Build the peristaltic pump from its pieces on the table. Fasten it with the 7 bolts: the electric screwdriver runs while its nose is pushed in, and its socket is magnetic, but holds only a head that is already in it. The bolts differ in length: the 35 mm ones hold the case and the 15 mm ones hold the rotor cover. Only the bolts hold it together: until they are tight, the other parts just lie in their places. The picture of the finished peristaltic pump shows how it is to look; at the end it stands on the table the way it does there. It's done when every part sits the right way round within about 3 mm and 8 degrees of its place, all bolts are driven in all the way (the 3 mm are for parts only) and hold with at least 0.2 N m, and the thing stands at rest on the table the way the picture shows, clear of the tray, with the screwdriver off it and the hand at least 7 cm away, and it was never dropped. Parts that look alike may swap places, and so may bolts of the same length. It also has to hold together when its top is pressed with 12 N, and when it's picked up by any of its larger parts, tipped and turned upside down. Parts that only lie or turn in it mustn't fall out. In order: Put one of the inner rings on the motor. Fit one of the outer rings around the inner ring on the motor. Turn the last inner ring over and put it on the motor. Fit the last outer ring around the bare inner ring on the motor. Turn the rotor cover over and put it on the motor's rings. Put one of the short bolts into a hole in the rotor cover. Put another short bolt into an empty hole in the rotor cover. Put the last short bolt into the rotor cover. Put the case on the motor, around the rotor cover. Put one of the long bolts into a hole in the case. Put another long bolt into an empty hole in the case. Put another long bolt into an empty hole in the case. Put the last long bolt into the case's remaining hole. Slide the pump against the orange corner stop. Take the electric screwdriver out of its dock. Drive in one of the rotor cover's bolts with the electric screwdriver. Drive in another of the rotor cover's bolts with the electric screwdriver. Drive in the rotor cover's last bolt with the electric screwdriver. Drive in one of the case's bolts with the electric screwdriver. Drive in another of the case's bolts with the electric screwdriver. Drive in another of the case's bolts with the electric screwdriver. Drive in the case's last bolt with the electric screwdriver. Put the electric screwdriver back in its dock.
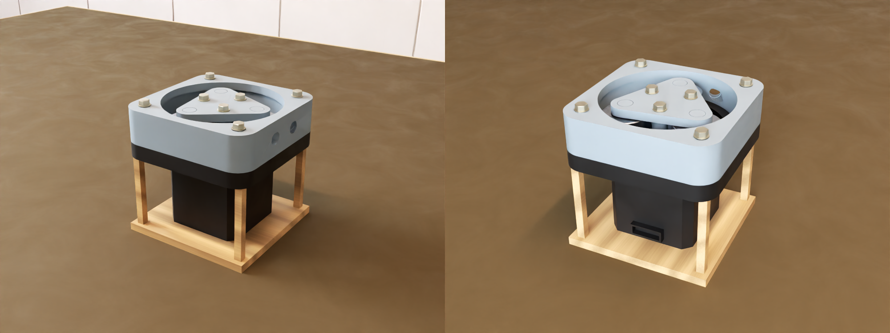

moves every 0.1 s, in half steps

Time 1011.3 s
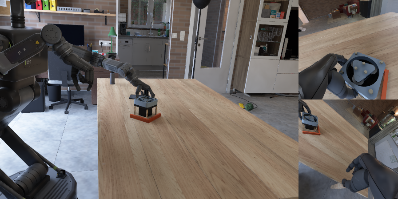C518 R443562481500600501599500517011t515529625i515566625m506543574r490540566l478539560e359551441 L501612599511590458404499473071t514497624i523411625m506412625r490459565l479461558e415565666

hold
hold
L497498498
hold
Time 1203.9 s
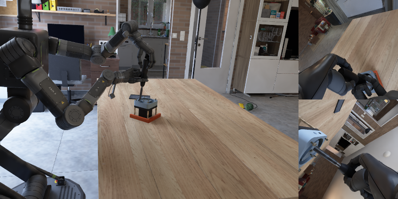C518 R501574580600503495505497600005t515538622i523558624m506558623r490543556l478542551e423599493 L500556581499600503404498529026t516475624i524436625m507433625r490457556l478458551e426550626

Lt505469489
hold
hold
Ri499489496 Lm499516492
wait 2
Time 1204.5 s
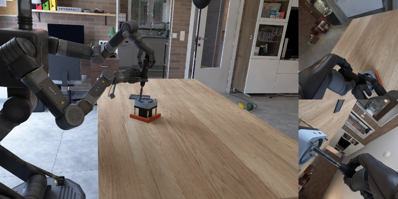C518 R501574580600503495505497600005t515538622i524558624m506558623r490543556l478542551e423599493 L500556581499600503404498529026t516475624i524436625m507433625r490457556l478458551e426550626

hold
hold
Rt502525489
Rm500491495
hold
hold
hold
hold
hold
hold
hold
hold
hold
hold
hold
Lt504469489
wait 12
Rm498491496
hold
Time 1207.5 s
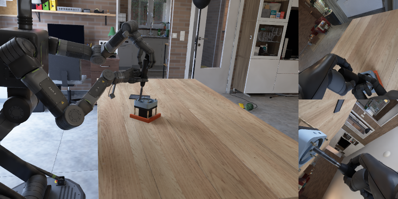C518 R501574580600503495505497600005t515538622i524558624m506558623r490543556l478542551e423599493 L500556581499600503404498529026t516475624i524436625m507433625r490457556l478458551e426550626

Rm499491496
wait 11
Lt504469490
hold
Rt502525488
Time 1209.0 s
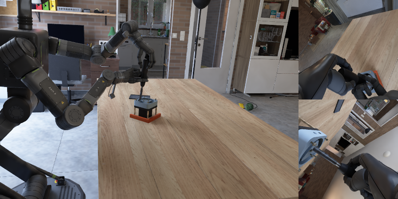C518 R501574580600503495505497600005t515538622i524558624m506558624r490543556l478542551e423599493 L500556581499600503404498529026t516476624i524436625m507433625r490457556l478458551e426550626

hold
hold
hold
Lt504468489
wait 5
Ri497488496
hold
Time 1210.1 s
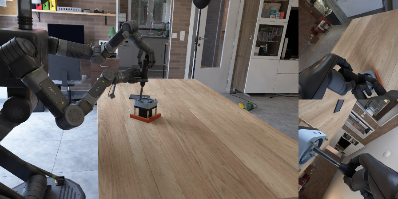C518 R501574580600503495505497600005t515539622i524559624m506558624r490543556l478542551e423599493 L500556581498600503404498529026t516476624i524437625m507433625r490457556l478458551e426550626

hold
Rt502524489
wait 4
Lm498516492
hold
hold
Lt505469489
hold
hold
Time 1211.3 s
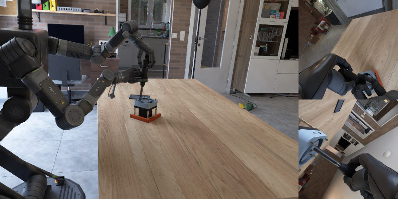C518 R501574580600503495505497600005t515539622i523559624m506558624r490543556l478542551e423599493 L500556581498600503404498529026t516476624i524437625m506434625r490457556l478458551e426550626

hold
Lm500517492
Rt501524489
hold
Lm499516492
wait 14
Lt504469490
hold
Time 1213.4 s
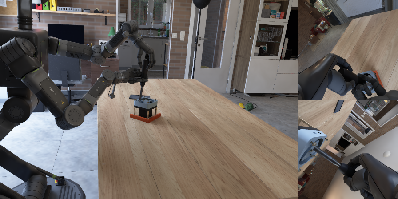C518 R501574580600503495505497600005t515539622i523559624m506558624r490543556l478542551e423599493 L500556581498600503404498529026t516476624i524437625m506434625r490457556l478458551e426550626

hold
hold
Lt504469489
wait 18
Rt501524489
hold
hold
hold
hold
hold
hold
hold
hold
hold
hold
hold
Li497515494
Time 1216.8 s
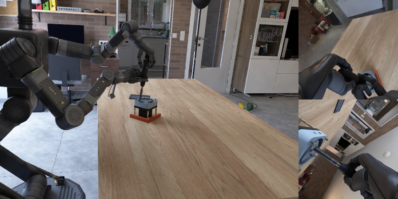C518 R501574580600503495505497600005t515539622i523559624m506558624r490543556l478542551e423599493 L500556581498600503404498529026t515476624i524437625m506434625r490457556l478458551e426550626

Rt501522490i498488496 Lt504471491i497514495m500516492
R493488503t500520491i499489496m499492496 L501492498t504473492i497513496m500515493
R493484503t500519492i499490497m499493497 L501488498t504474492i498512496m500514493
R493480503t500518493i499491497m500494497 L501482498t504475493i499511496m500513494
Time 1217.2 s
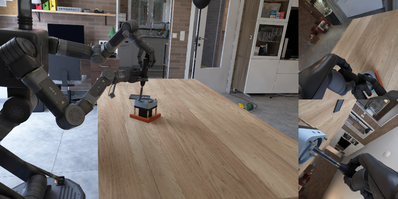C518 R501573581600503495505497600005t515538622i524559624m505558624r490543556l478542551e423599493 L500555581498600503404498529026t515476624i522436625m506434625r490457556l478458551e427550626

R496476502t500518493i498492497 L501480498t503476493i499510496m500512494
R502476501t500517493m500494497 L507480497
R508480503i498493498 L511482498t503477494
R513484502 L517488497
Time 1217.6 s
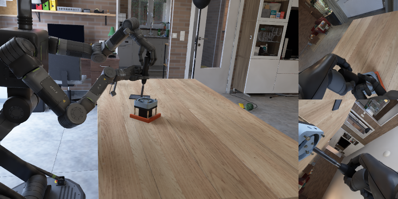C518 R503570581600503495505497600005t514538622i524559624m506558624r490543556l478542551e425598493 L502553581499600503404498529026t515476624i523436625m506434625r490457556l478458551e427547625

R515488503t500516494 L520492499i499510497
R515488503m500495498 L523492499t503477494m500511495
R515488503i499491497 L521492498
R510490502 L517492497
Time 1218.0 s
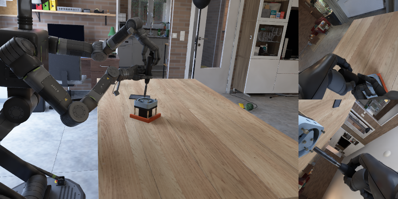C518 R507569581600503495505497600006t515538622i524559624m506558624r490543556l478542551e428596494 L506552581498600503404498529026t515477624i523437625m506434625r490457556l478458551e429544622

R504492501 L509494497
Ri499492498 Li498509497
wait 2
Ri498492497
hold
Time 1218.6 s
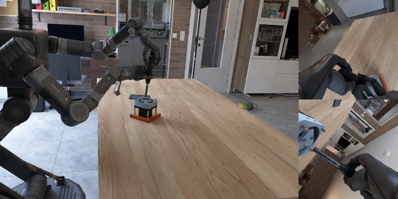C518 R508569581600503495505497600005t514538622i524559624m506558624r490543556l478542551e428595494 L507552581499600503404498529027t515477624i523437625m506434625r490457556l478458551e429544622

Rt500514495i498493498m499496498
Rt500506498i500497499m500498499
Rt500499500i501501500m500501500
Rt500499500i501501500
Rt500499500i500502500m500502500 Lt502477494
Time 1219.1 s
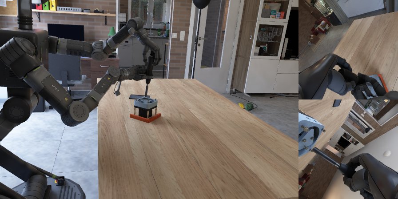C518 R508569581600503495505497600009t515536623i524560625m506559624r490543556l478542551e428595494 L507552581499600503404498529027t516477624i523437625m506434625r490457556l478458551e429544622

Rt499499500i500502500m500502500
Rt499496500i500505500m500505500
Rt500487500i500511500m500512500r500498504l500499501
Rt500481501i499515501m500517500r500499504l500498505
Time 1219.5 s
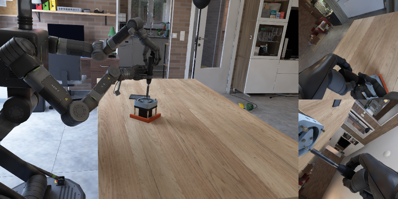C518 R508569581600503495505497600017t514532623i525564625m506564625r490543556l478542551e428595494 L507552581499600503404498529027t516477624i523436625m506434625r490457556l478458551e429544622

Rt501483500i499510500r500498507l500499504
Rt500493500m500505500l501499506 L498494499498500499500
Rt500500501m500499500r500499505
Rt500502501r500500502l501499504
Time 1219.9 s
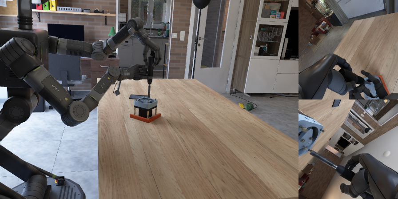C518 R508569581600503495505497600047t515516624i524576625m506578625r490540564l479539558e428595494 L508552580500600502404499529026t516477624i523436625m506434624r490457556l478458551e429544622

Ri500500501r500500502l500500502 Lm500510496
Rl500500501
hold
Lt501477494
hold
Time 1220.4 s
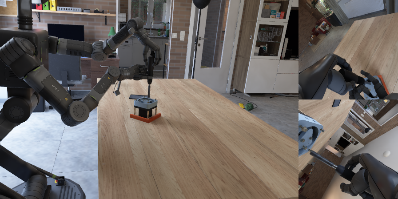C518 R508569581600503495505497600045t515517624i524576626m506577625r490540566l479539559e428595494 L508552580500600502404499529027t516476624i523436625m507434624r490457556l478458551e429544622

hold
hold
hold
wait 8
Lt503477493
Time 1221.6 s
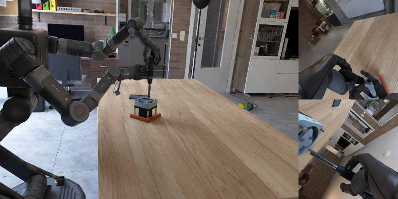C518 R508569581600503495505497600045t515517624i524576626m506577625r490540566l479539559e428595494 L508552580500600502404499529026t515476624i523436625m507433624r490457556l478458551e429544622

hold
Li499509498
hold
hold
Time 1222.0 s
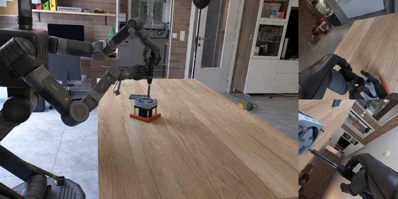C518 R508569581600503495505497600045t515517624i524576626m506577625r490540566l479539559e428595494 L508552580500600502404499529026t516476624i523435626m507433625r490457556l478458551e429544622

Li498510497
hold
hold
Lt501478494
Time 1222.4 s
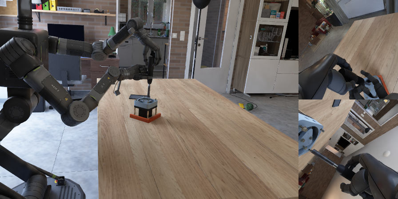C518 R508569581600503495505497600045t515517624i524576626m506577625r490540566l479539559e428595494 L508552580500600502404499529026t516476624i523435626m507433625r490457556l478458551e429544622

hold
hold
hold
hold
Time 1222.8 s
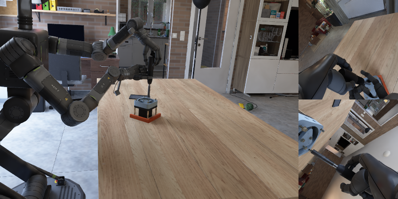C518 R508569581600503495505497600045t515517624i524576626m506577625r490540566l479539559e428595494 L508552580500600502404499529027t515476624i523436626m507433625r490457556l478458551e429544622

hold
hold
hold
Lt503478494
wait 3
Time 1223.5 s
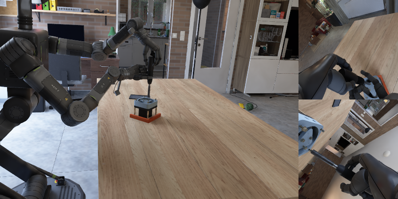C518 R508569581600503495505497600045t515517624i524576626m506577625r490540566l479539559e428595494 L508552580500600502404499529027t515476624i523436626m507433625r490457556l478458551e429544622

hold
hold
hold
Li499510497
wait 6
R496498499
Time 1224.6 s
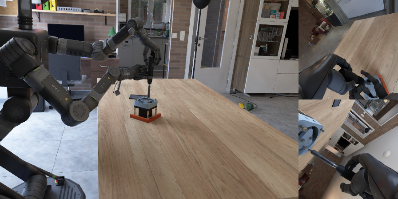C518 R508569581600503495505497600045t515517624i524576626m506577625r490540566l479539559e428595494 L508552580500600502404499529027t516476624i523436626m507433625r490457556l478458551e429544622

R494500501498498499500
R492502502
R490502500497498498500
R488502499
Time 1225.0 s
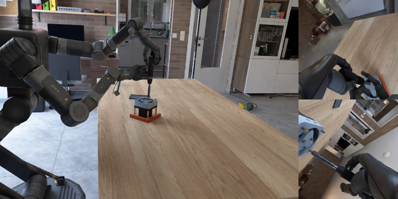C518 R507569581600502496504498600045t515517624i524576626m506577625r490540566l479539559e428595493 L508552580500600502404499529027t516476624i523436626m507433625r490457556l478458551e429544622

R488502499496500499500
hold
R496498499498500499500 Lt502478493
hold
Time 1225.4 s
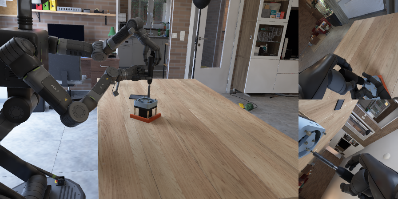C518 R505570581600502496504500600045t515517624i524576626m506577625r490540566l479539559e428596493 L508552580500600502404499529027t515476624i523436626m507433625r490457556l478458551e429544622

Rt500505500i500494500m500496501
hold
Rt500505500i500493499m500495500
Rt500504500i500493500m500494500
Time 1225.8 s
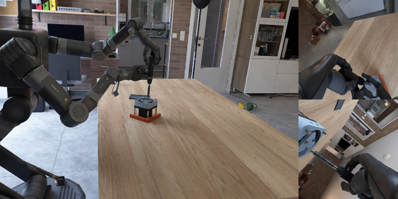C518 R505570581600501496504500600035t515521625i524570626m506572626r490540566l479539559e428596493 L508552580500600502404499529026t516476624i523436626m507433625r490457556l478458551e429544622

Rt500504500i500494500m500494500
Rt500504500i500495500m500495500
Rt500505500i500498500m500494500
Rt500500499m500494500
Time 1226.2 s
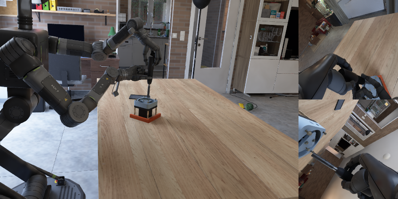C518 R505570581600501496504500600027t515524625i524566626m506566626r490540566l479539559e428596493 L508552580500600502404499529026t516476624i523436626m507433625r490457556l478458551e429544622

Rt500505499i500496499m500498499
Rt501515496i499491497m500494497r500500498l500500498
Rt502525493i498488496m499491495r500500497
Rt503528491i498487496m499489495r500500497l501500497
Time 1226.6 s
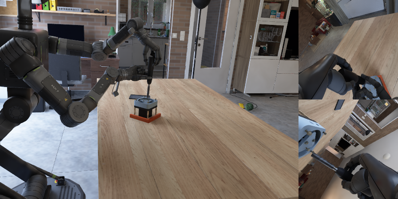C518 R505570581600501496504500600024t515525624i524564625m506565625r490540564l479539558e428596493 L508552580500600502404499529026t516476624i523436626m507433625r490457556l478458551e429544622

Rr500500497
Rt503526492r500500497l501501498
Rr500500497l500500498
Ri498486496r500500497l500500498
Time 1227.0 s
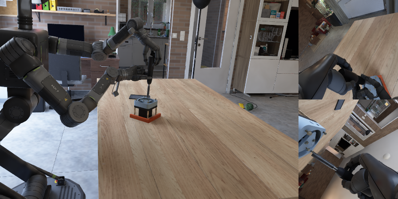C518 R506570581600501496504500600023t515526624i524564625m506565625r490540561l479540556e428596493 L508552580500600502404499529026t516476624i523436626m507433625r490457556l478458551e429544622

Rl500500498
Rr500501497l500501498
Rl500501498
hold
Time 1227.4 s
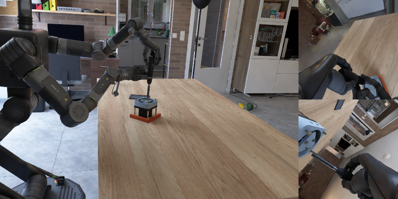C518 R506570581600501496504500600023t515526624i524564626m506565625r490541557l479540552e428596493 L508552580500600502404499529026t516476624i523436626m507433625r490457556l478458551e429544622

Rr500501499l500501499 Lt501478494
Rl500501499
Rr499501499
Ri498486495r499501499
hold
Rr500501499
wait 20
Lm499510496
hold
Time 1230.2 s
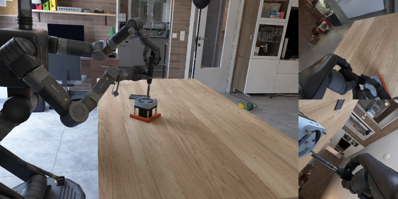C518 R506570581600501496504500600023t515526624i524564625m506565625r490543556l478542551e428596493 L508552580500600502404499529026t516476624i523436626m506433625r490457556l478458551e429544622

hold
Rt503526491 Lt500478493m500511496
hold
hold
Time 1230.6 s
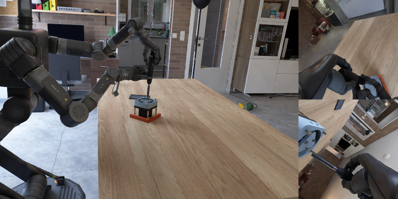C518 R506570581600501496504500600023t515526624i524564625m506565625r490543556l478542551e428596493 L508552580500600502404499529026t515475624i523436626m506433625r490457556l478458551e429544622

hold
hold
Ri497486495
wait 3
Rt503525492
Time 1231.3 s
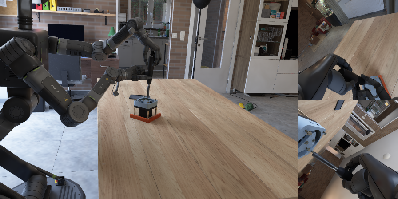C518 R505570581600501496504500600023t515526624i523564625m506565625r490543556l478542551e428596493 L508552580500600502404499529026t515475624i523436626m506433625r490457556l478458551e429544622

hold
Lt501478494
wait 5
Rt502525492
hold
hold
hold
L497496501
hold
hold
